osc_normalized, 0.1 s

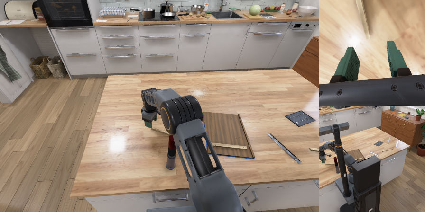R 611 168 77, 0 0 -100, -88 47 0, 50. Base. Camera 23 161 743, 73 -5 -68, -7 -100 0

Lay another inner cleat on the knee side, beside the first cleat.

[-0.007, -0.018, -0.010, 0.000, 0.000, 0.000, 0.36, 0.000, 0.000, 0.000]
